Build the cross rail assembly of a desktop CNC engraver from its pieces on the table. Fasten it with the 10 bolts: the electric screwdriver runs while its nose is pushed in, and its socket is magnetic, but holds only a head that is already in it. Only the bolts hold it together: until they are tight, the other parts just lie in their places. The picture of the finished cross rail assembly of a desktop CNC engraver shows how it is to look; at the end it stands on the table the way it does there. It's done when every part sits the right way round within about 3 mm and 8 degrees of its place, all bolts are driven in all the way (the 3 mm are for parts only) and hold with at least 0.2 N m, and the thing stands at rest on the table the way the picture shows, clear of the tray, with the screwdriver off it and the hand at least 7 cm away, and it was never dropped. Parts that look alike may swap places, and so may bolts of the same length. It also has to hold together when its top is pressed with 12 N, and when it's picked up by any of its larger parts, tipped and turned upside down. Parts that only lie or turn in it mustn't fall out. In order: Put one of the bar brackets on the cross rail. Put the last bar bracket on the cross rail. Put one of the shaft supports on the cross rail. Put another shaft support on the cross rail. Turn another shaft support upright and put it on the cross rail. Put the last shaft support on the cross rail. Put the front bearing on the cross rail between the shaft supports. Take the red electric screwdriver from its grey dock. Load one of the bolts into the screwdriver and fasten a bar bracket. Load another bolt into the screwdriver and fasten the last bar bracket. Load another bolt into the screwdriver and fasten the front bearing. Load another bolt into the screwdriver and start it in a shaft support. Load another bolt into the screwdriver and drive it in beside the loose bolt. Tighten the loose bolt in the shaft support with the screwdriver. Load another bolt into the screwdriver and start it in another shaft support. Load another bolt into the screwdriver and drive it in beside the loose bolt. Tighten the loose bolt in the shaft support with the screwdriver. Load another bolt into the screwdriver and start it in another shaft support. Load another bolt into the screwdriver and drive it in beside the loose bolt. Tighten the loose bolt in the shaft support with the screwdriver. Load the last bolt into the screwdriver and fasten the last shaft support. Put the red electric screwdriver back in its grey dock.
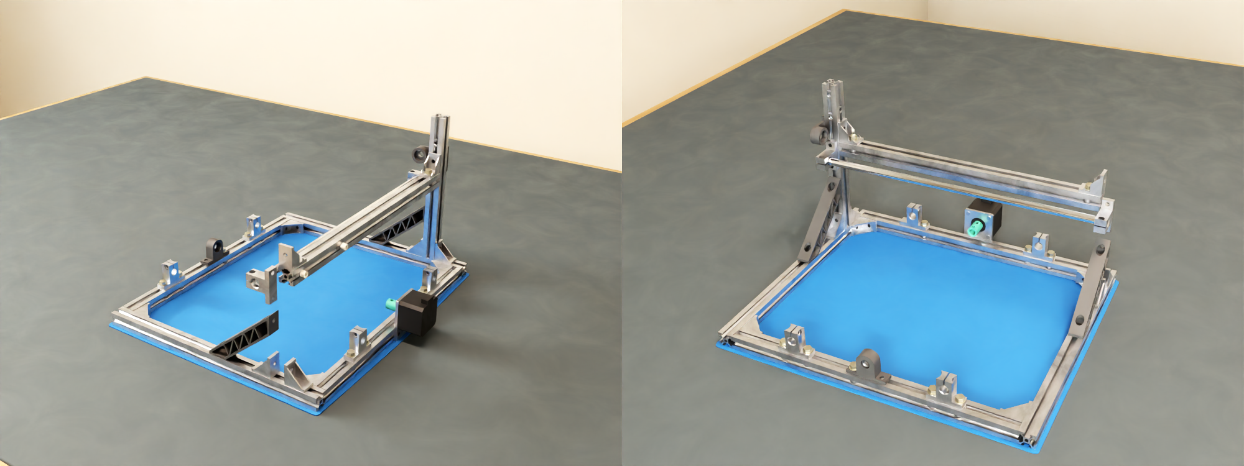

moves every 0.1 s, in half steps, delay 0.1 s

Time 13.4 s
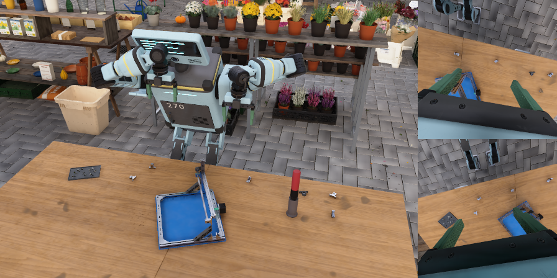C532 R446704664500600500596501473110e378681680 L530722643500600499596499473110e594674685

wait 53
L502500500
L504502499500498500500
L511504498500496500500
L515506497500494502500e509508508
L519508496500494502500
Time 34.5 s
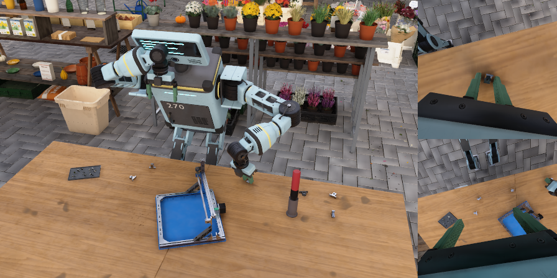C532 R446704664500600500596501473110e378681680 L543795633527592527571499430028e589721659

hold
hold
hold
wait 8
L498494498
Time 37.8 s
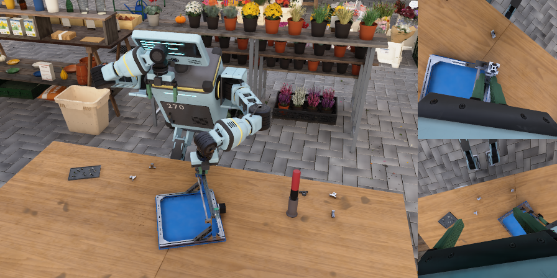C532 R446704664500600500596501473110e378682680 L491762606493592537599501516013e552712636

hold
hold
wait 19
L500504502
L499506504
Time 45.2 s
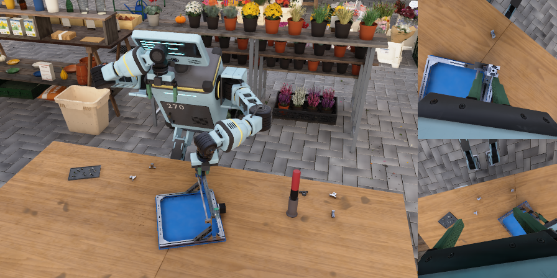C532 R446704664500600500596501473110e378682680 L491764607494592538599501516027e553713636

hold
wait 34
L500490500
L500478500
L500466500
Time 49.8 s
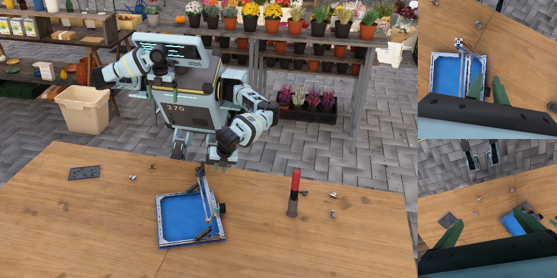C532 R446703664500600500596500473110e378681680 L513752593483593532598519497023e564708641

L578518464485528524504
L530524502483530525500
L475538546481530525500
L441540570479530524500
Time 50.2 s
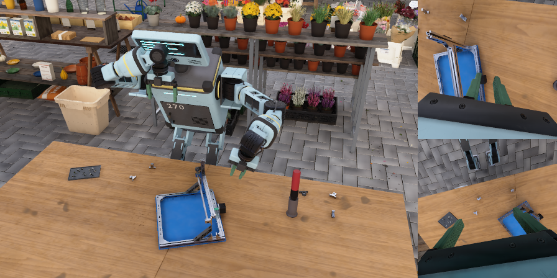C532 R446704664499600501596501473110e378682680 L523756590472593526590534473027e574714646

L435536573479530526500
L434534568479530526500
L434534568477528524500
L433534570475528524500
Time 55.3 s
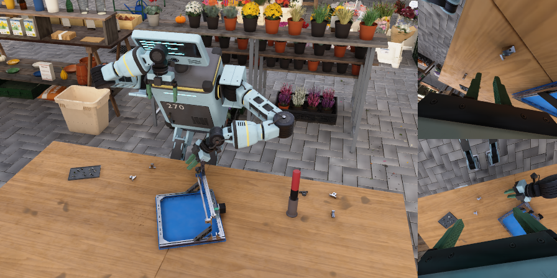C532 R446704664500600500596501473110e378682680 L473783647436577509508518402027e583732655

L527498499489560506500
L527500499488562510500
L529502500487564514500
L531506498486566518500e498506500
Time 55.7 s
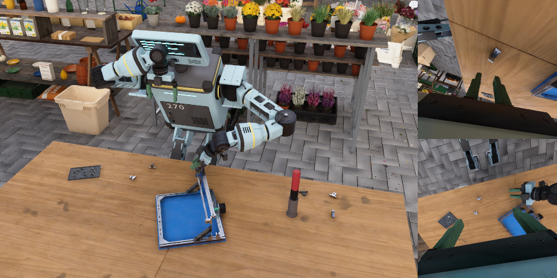C532 R446704664500600500596501473110e378682680 L479783647440575528468510406027e584732656

L529510498488558518500
L523516498491538513500
L515518499496520507500
hold
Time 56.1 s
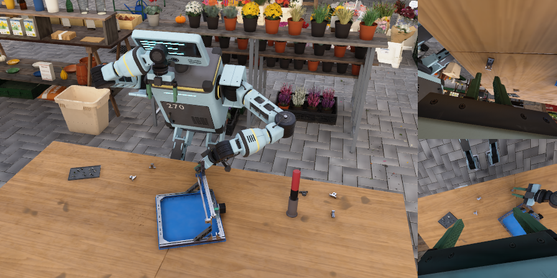C532 R446704664500600500596501473110e378682680 L484787647443571542440500420027e584734656

hold
L500500500498500500500
hold
hold
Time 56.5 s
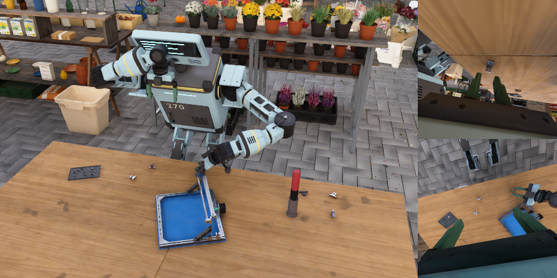C532 R446704664500600500596501473110e378682680 L484787647443571542440499420027e584734656

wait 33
L500504500500502500500
L498506500
L498508500500502500500
L500510500
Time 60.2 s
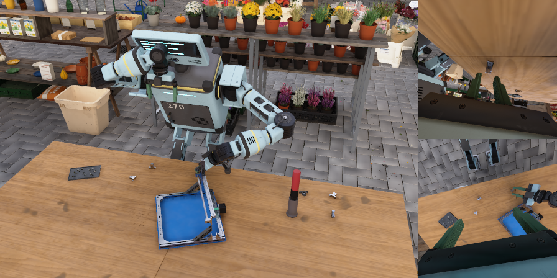C532 R446704664500600500596501473110e378682680 L483788646444571542439499421027e583734655

L502512500
L502512500
L500510500
L498510498
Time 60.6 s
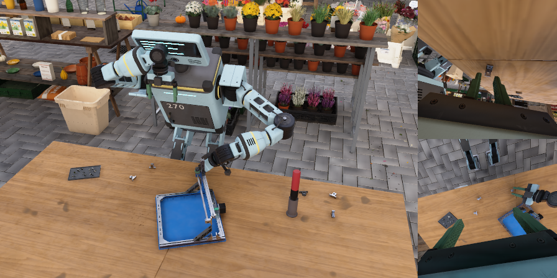C532 R446704664500600500596501473110e378682680 L484790646444571542439499421027e583735656

L500510498
L500512500
L500510500
L500510500
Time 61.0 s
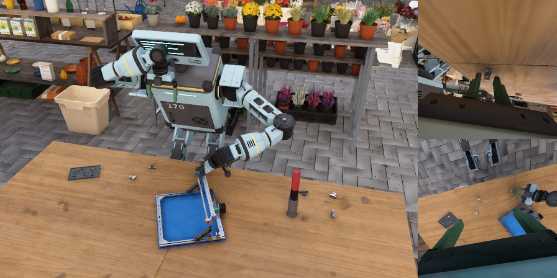C532 R446704664500600500596501473110e378682680 L484792646444571542439499421027e582736656

L500510500
L500512500
L500510500
L500510500
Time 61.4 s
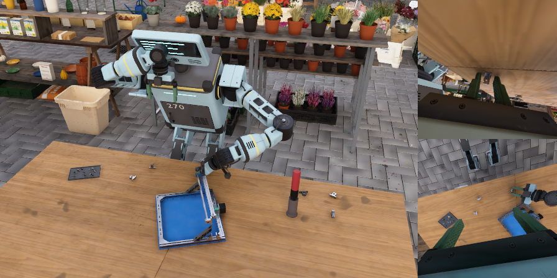C532 R446704664500600500596501473110e378682680 L484794646444571542439499421027e582737656

hold
L500500500
hold
hold
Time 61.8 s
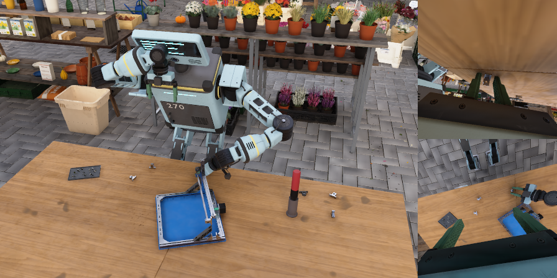C532 R446704664500600500596501473110e378682680 L484794646444571542439499421027e582737656

hold
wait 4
L500498498500500500473
hold
hold
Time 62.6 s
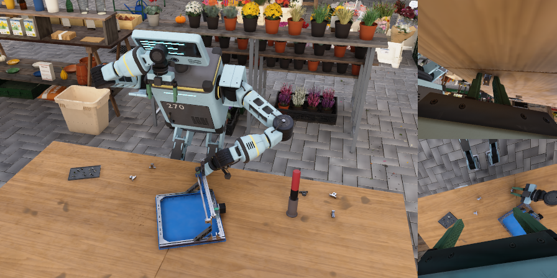C532 R446704664500600500596501473110e378681680 L484794646444571542439499421013e582737656

hold
hold
hold
hold
hold
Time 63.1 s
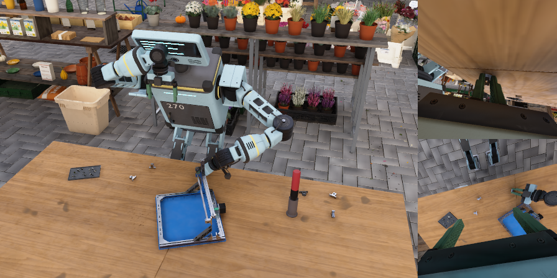C532 R446704664500600500596501473110e378682680 L484794646444571542439499421013e582737656

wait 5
L500494500
L503474494
L510454482494500499500
L525446456482504497500
L538446432473506495500
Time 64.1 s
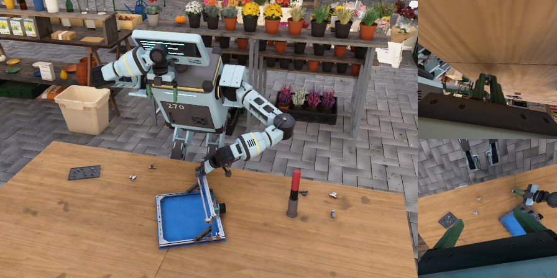C532 R446704664500600500596501473110e378682680 L485788643445573540439497421013e584733656

L547452417465506493500
L552460412459508490500
L555462409456510487500e513464505
L555462409454510485500
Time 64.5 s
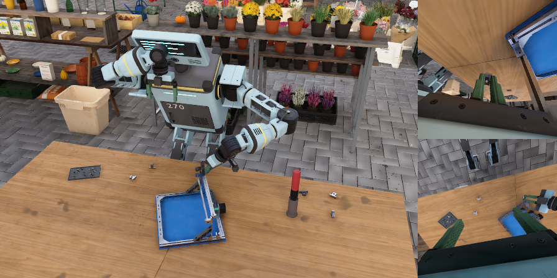C532 R446704664500600500596501473110e378682680 L496778625451585521434480428013e587726657

L555462409452512483500
L552464410451512480500
L548464412451514478500
L544462409452514474500
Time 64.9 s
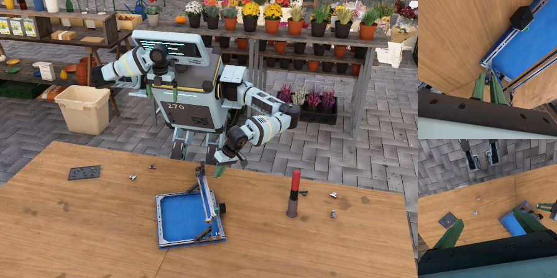C532 R446704664500600500596501473110e378682680 L509768604467594489422466447013e588721657

L533464405454514473500e485480485
L522466398455514471500
L506470395455514469500
L492478396460512466500
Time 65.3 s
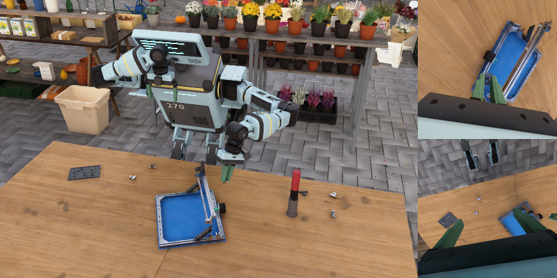C532 R446704664499600500596501473110e378681680 L515761582484591462411470466013e582718652

L476482395462510466500
L464486395464510466500e424492450
L457486396468510467500
L456486402471508470500
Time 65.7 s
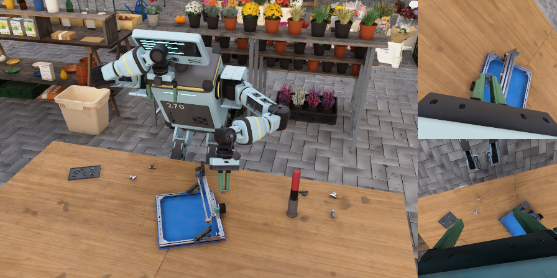C532 R446704664499600501596501473110e378682680 L510757563501582442404485478013e567717642

L457496410476506475500
L460508423482504478500
L471522450488504487500
L484530477
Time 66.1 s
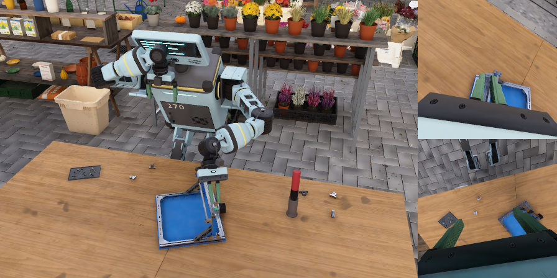C532 R446704664499600500596501473110e378682680 L502757544512571431402500483013e550718635

L495522493
L498508500500500500500
hold
hold
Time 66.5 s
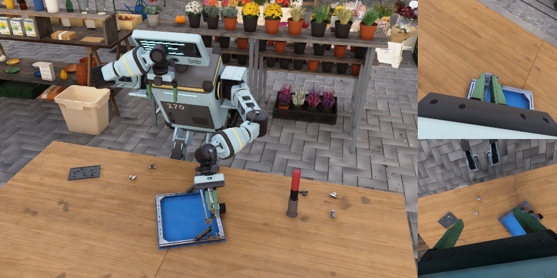C532 R446704664499600500596501473110e378682680 L501760543512570430401500483013e549719635

hold
hold
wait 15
L500502498
L502504498
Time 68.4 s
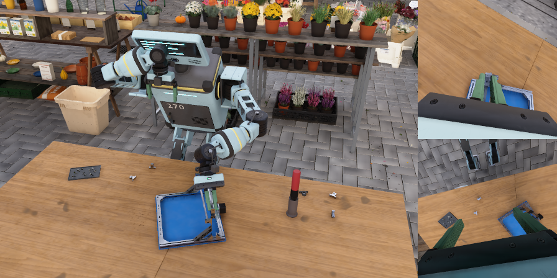C532 R446704664500600500596501473110e378682680 L501760543512570430401500483013e549719635

L502506498
L502508500
L502510500
L500512500
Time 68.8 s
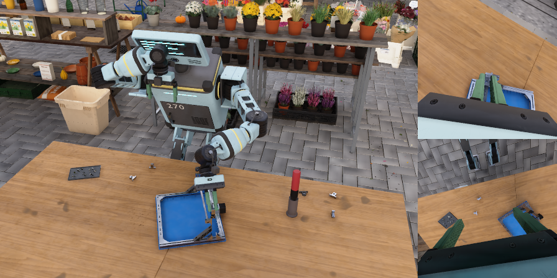C532 R446704664500600500596501473110e378682680 L501762542512570430401500483013e549720635

L500510500
L500510500
hold
L500500500
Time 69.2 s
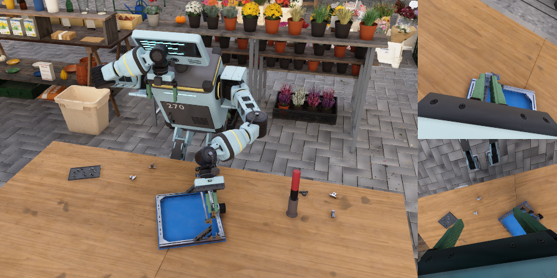C532 R446704664500600500596501473110e378682680 L501763542512570429401500483013e549721635

hold
hold
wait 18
L500498498
L500500498
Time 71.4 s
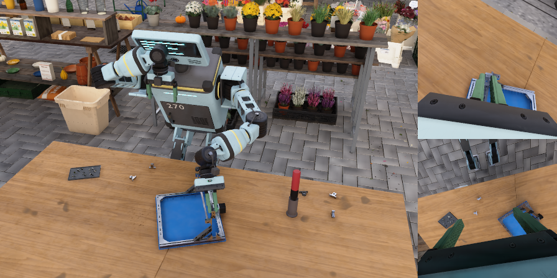C532 R446704664500600500596501473110e378682680 L501763542512570430401500483013e549721635

L500502500
hold
hold
hold
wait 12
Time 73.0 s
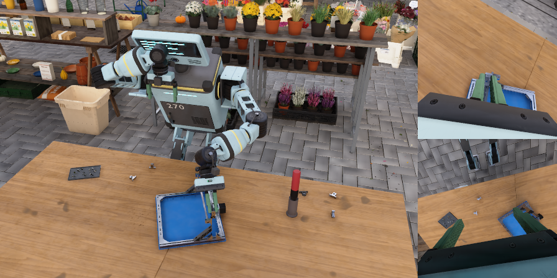C532 R446704664500600500596501473110e378682680 L501763542512570430401500483013e549721635

hold
hold
hold
L500502500500500500515
L500502500500500500510
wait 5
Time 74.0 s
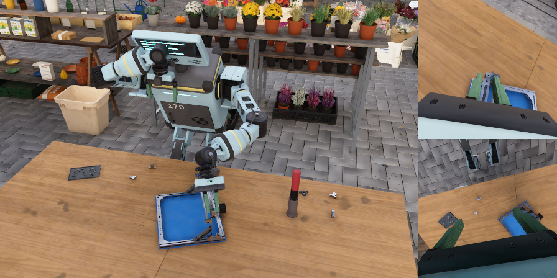C532 R446704664500600500596501473110e378682680 L501763542512570430401500483023e549721635

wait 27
L500494500
L502484502
L500472502
L500462500500500500505
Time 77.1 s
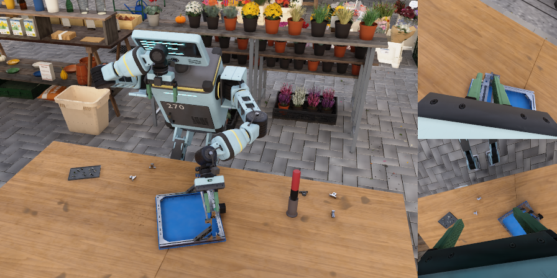C532 R446704664500600500596501473110e378682680 L501760543512570430401500483023e549719635

L484466517502500502500
L463476546503500505500
L446492569506502509497
L439506580508502512500
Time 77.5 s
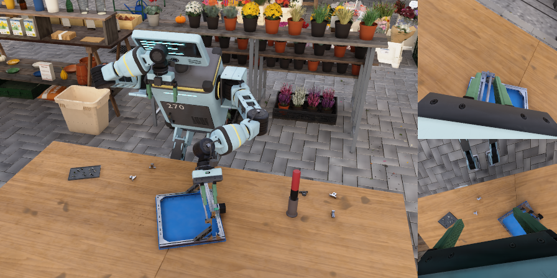C532 R446704664500600500596501473110e378682680 L496755549510571430401498484028e551717636

L436518585509502514500
L434522587511502516500e500508500
L434522587513502519500
L436522589513502519500
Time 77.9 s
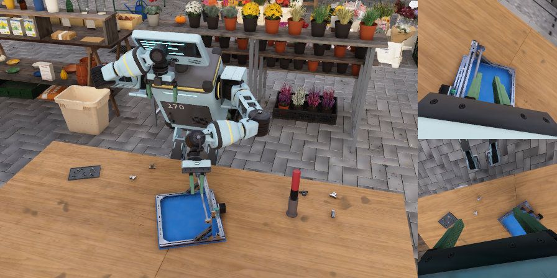C532 R446704664500600501596501473110e378682680 L482758567500576435402488485025e551720636

L439522592513502519500
L441520592515502519500
L449522596517502520500
L454528599517502520500e500518502
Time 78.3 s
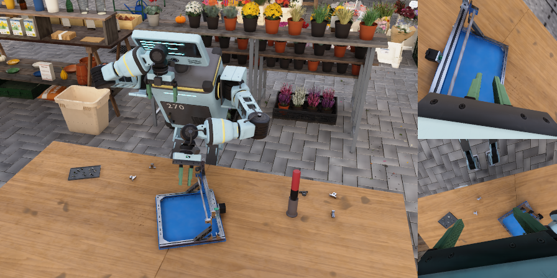C532 R446704664500600500596501473110e378682680 L469762587488581443405475484025e550724636

L460532602517502520500
L464530601517502520500
L468532600517502518500
L467532597517502518500
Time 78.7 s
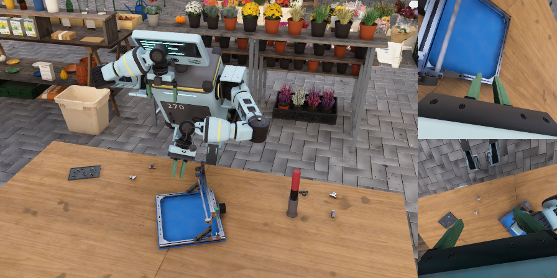C532 R446704664500600500596501473110e378682680 L459770611473585454409462481025e551730637

L465532597517502518500
L467530597517502518500
L468530600515502515500
L468530602515502515500
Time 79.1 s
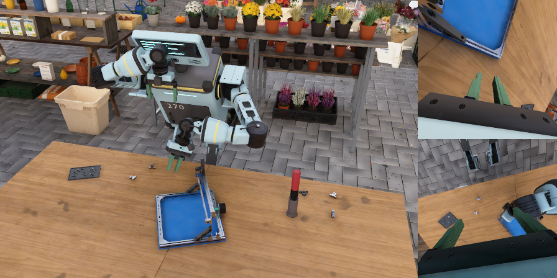C532 R446704664500600500596501473110e378682680 L453775630463586464414454478025e548738638

L467532604516502513500
L470532602514502513500e470542508
L471532596512502511500
L472532588513502509500
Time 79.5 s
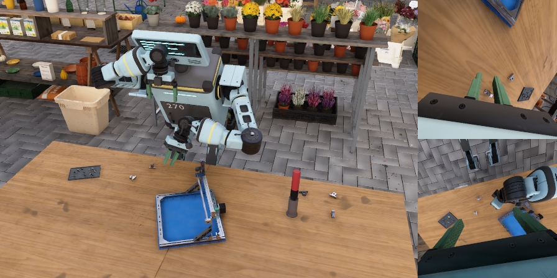C532 R446704664500600500596501473110e378682680 L446782652454585473419447474025e542748640

L476530569509502508500
L485530546
L491522523502500502500
L496510509502500500500
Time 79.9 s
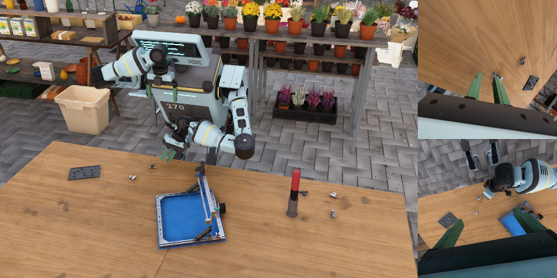C532 R446704664500600500596501473110e378682680 L441789665450584478421445472025e537755643

hold
hold
hold
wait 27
L496494501504498503500
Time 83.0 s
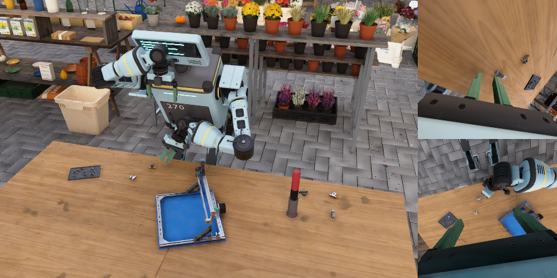C532 R446704664500600500596501473110e378682680 L441789665450584479421445471025e537755643

L487484506511496506500
L475478511524492513500
L466478516539486520500
L462482515549482522500
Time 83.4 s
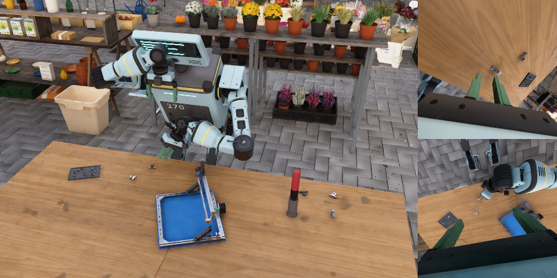C532 R446704664500600500596501473110e378682680 L436785667443582490429445457025e537757644

L462484515553482523500
L462486517555484521500
L462486517556486517500
L464492515544488513500
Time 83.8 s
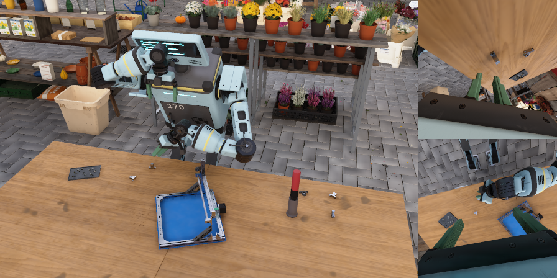C532 R446704664500600500596501473110e378682680 L428782671431572513443458429025e538764649

L473504511527492507500
L484508507511498504500
L495506503504500501500
hold
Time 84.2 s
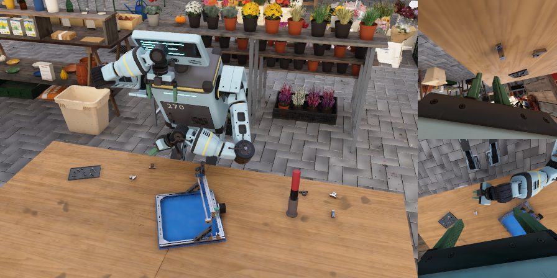C532 R446704664500600500596501473110e378682680 L424783672428567520447466422025e537767651

L500500500
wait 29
R498504500 L503496496
R492516498500506498500e482496509 L514482489
R486534497499514496486e463492521 L531468476501498496500
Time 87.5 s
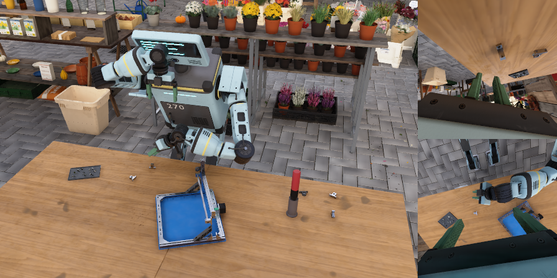C532 R446705664500600500596500473110e377682681 L425782672429567520447466422025e538766650

R478560498500524490500e445498530 L553458459504496493500
R474582499501534486477 L569454448504494491503
R474586499503540484500e435542520 L577450442502494488500
R474586497503544482485 L577452440503494486504
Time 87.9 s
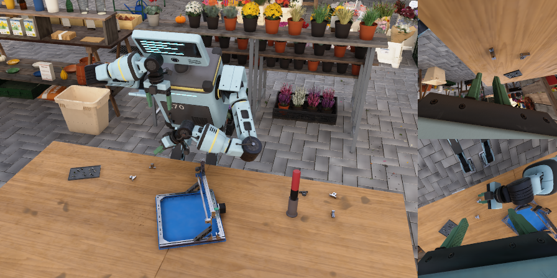C532 R440721663509600500586492450081e364686686 L439772661432571518448471419028e550757647

R476584497503546482500 L575454441503494486500
R478584500506546481486 L574456445505492487500
R480584498508548479500 L576454444505492485500
R482584498510548480485e453554532 L577454442503492484505
